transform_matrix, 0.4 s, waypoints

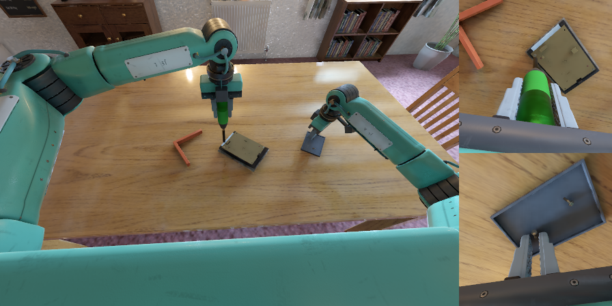R 608 -385 16, 8 6 -99, -61 79 0, 11. L 560 -6 202, 0 -1 -100, 1 -100 1, 35. Base. Head -3 54. Camera 129 -6 583, 58 -3 -81, -5 -100 0
right matrix: -0.787 -0.612 0.085 0.608 -0.608 0.791 0.062 -0.385 -0.105 -0.003 -0.994 0.016; gripper: 0.011
left matrix: 1.000 0.009 0.001 0.560 0.009 -1.000 -0.006 -0.006 0.001 0.006 -1.000 0.202; gripper: 0.035
base: 0.000 0.000 0.000
head: -0.054 0.944

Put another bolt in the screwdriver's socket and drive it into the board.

right matrix: -0.787 -0.611 0.085 0.608 -0.608 0.791 0.062 -0.384 -0.105 -0.003 -0.994 0.017; gripper: 0.000
left matrix: 1.000 0.009 0.001 0.561 0.009 -1.000 -0.006 -0.007 0.001 0.006 -1.000 0.203; gripper: 0.000
base: 0.000 0.000 0.001
head: -0.050 0.944
